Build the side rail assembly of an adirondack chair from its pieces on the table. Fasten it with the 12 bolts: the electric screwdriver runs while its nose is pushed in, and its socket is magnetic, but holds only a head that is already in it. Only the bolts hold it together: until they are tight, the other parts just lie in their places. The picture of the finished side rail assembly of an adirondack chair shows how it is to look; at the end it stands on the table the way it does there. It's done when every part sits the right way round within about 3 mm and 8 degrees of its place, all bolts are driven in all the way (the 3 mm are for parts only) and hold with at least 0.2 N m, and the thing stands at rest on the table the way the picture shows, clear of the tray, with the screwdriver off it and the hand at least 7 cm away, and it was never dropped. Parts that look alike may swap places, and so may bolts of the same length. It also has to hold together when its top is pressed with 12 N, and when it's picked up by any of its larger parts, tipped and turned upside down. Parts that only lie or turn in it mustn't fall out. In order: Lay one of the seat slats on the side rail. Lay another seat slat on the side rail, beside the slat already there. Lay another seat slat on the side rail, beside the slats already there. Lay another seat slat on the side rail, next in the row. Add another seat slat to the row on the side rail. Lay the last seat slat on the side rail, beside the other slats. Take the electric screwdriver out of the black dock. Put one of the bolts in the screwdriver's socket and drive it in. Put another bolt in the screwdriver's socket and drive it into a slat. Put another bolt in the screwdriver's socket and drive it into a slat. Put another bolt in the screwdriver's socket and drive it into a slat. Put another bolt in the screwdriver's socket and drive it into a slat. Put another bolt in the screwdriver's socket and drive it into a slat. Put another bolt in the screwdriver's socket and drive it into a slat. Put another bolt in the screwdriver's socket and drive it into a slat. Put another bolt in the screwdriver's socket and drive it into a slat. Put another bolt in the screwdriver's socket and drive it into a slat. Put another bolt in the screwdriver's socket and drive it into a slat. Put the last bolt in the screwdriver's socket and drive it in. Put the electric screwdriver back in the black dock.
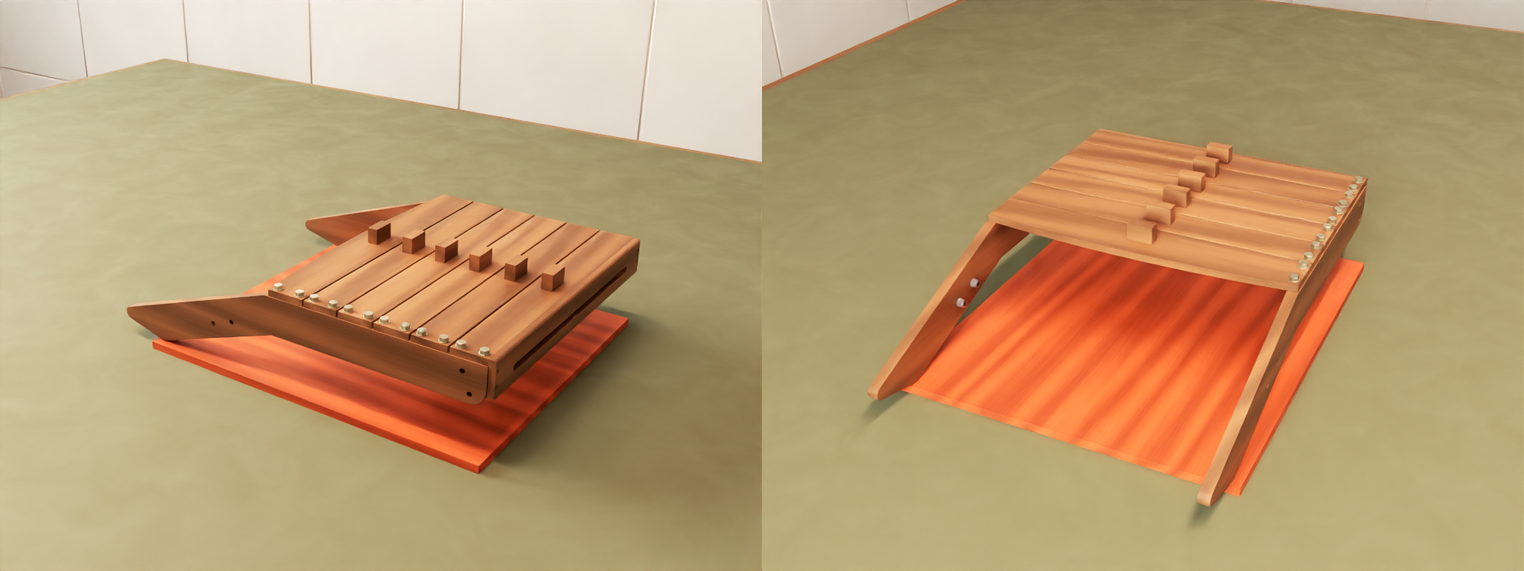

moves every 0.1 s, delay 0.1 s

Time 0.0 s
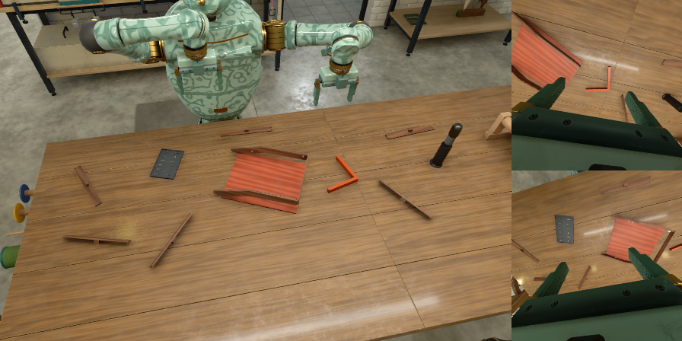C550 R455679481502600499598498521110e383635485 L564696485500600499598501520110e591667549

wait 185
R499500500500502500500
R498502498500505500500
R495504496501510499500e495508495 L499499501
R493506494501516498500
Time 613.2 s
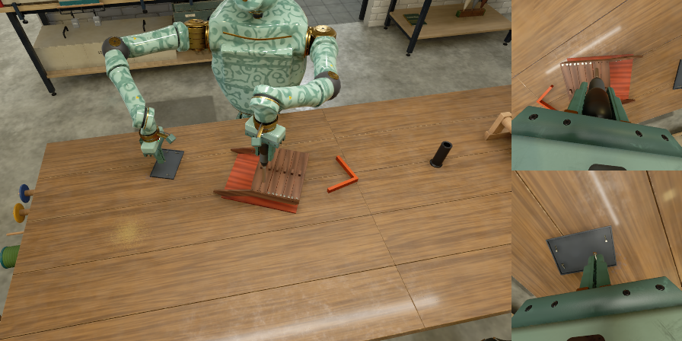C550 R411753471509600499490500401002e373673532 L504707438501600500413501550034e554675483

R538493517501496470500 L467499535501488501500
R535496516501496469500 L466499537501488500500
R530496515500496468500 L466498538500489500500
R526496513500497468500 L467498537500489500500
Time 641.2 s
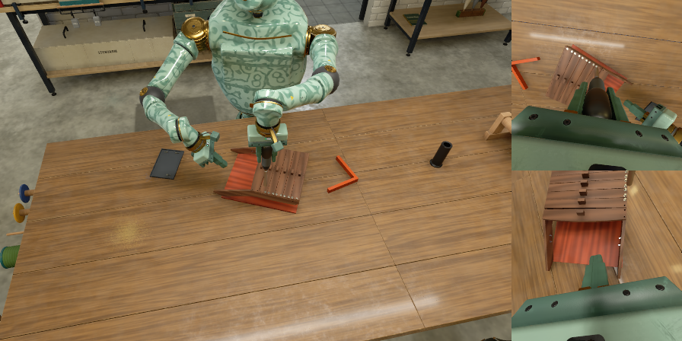C550 R469739454557582501503498400000e402711511 L506707433500600501400500493034e553670483

R456501529501501512500
R456501529501501512500
R456501529501501511500
R457501528501501511500
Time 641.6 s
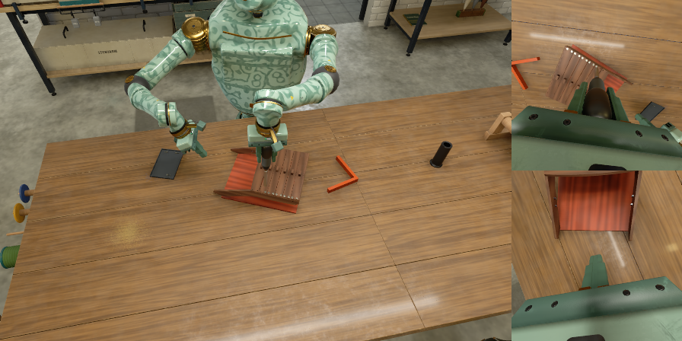C550 R450740466541591500501499400000e386707522 L506707433500600501400500493034e553670483

R457502528501501512500
R458505528501501512500e478490528
R458510529500502512500
R459515528500502512508
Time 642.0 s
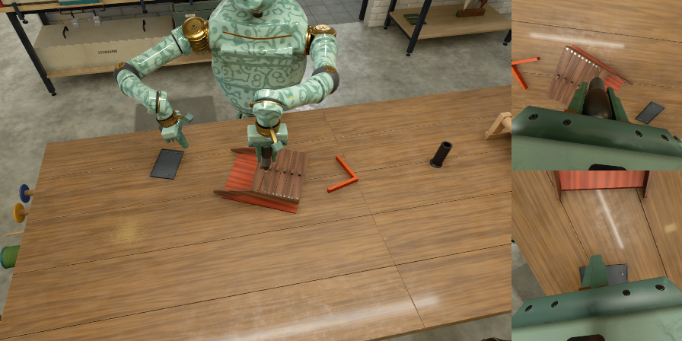C550 R431742478525597499499499400000e375701534 L506707433500600501400500493034e553670483

R461520527500501513500
R464524524500501512506
R468525520500502511500
R473523517500502509500
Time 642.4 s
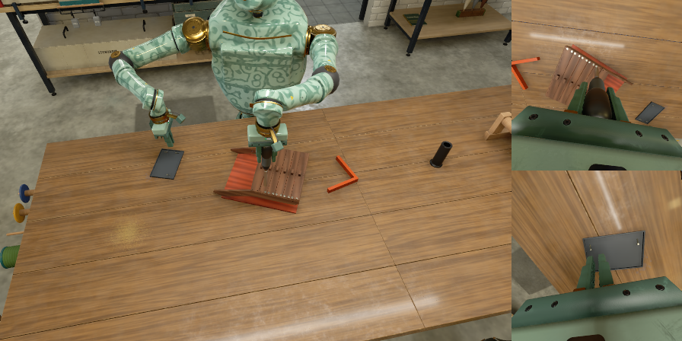C550 R414751489507600498496498400008e368698548 L506707433500600501400500493034e553670483

R481517513500501507500
R489510508
R496504504500500502500
hold
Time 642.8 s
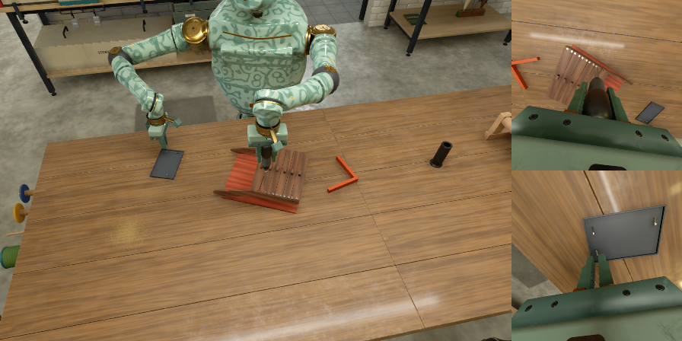C550 R407758494499600498495498400008e365697554 L506707433500600501400500493034e553670483

hold
hold
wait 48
R500505500
R500512500
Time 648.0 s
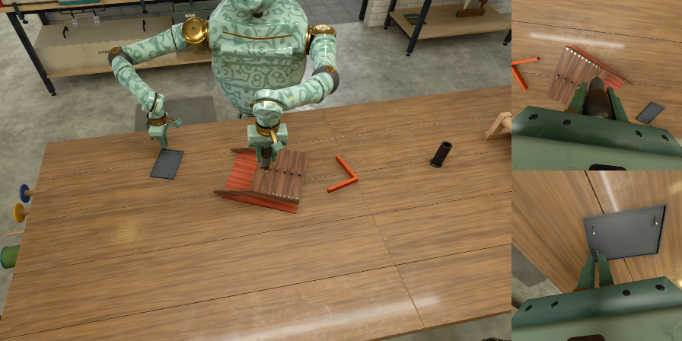C550 R407758494498600498495498400008e365697554 L506707433500600501400500493034e553670483

R501515501
R501514501
R500511501
R500508501
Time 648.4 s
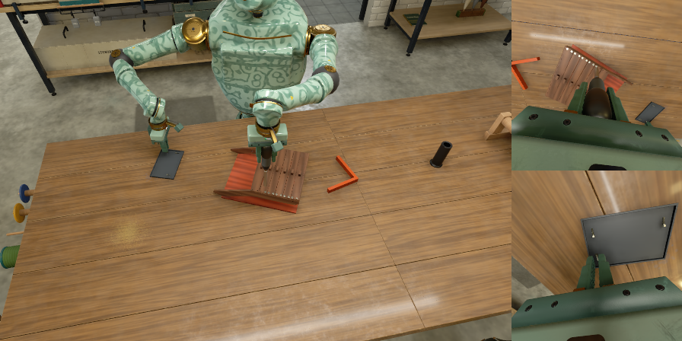C550 R407764494498600498495498400008e366699554 L506707433500600501400500493034e553670483

R500504501
hold
R500500500500501500497
hold
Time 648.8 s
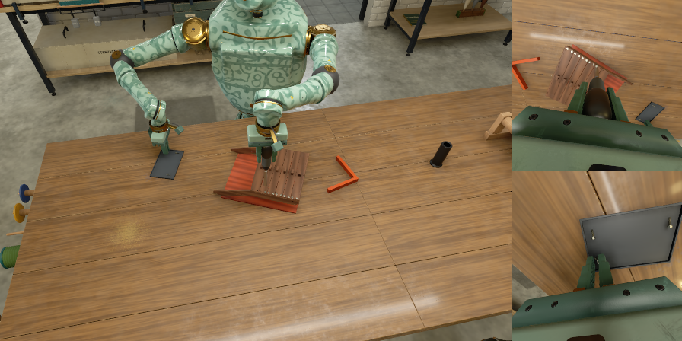C550 R407767494498600498495498400008e366700554 L506707433500600501400500493034e553670483

hold
hold
hold
R501498499
R502496497
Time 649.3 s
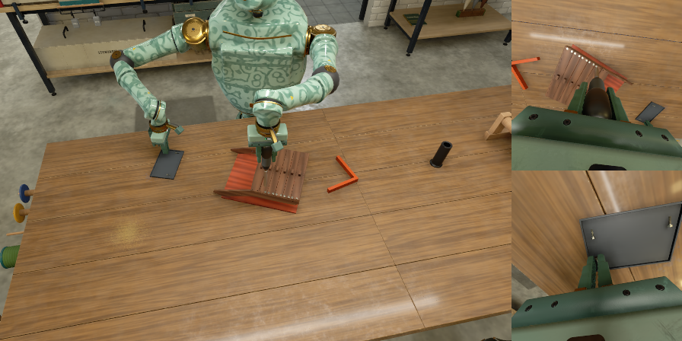C550 R407767494498600498494498400006e366700554 L506707433500600501400500493034e553670483

R503496495
R505498494
R505501495
R504503497
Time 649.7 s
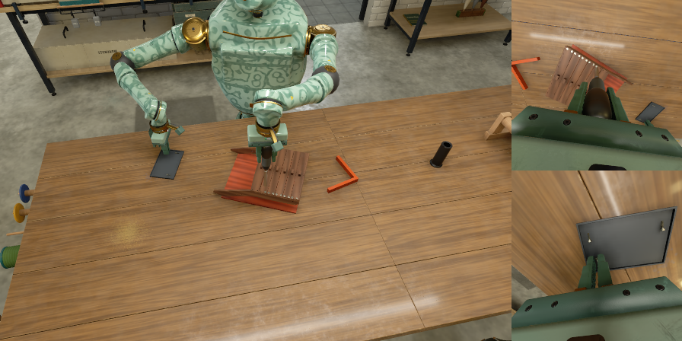C550 R408766492498600498494498400006e367701551 L506707433500600501400500493034e553670483

R502503498
R501501500500500500504
hold
hold
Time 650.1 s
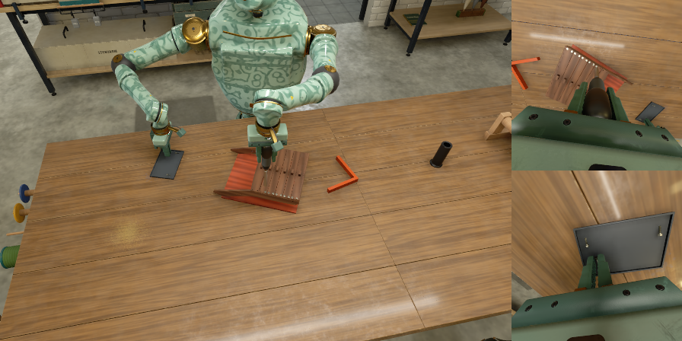C550 R409767491498600498494498400010e368702550 L506707433500600501400500493034e553670483

R500497500
R499493501
R497489501
R496486501
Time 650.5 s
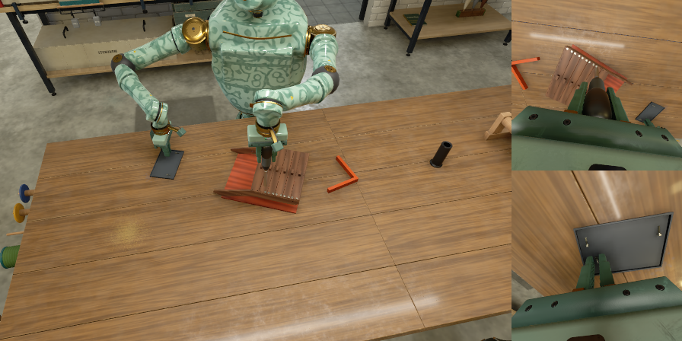C550 R409766491498600498494498400010e368701550 L506707433500600501400500493034e553670483

R496485501
R495486502
R496491501
hold
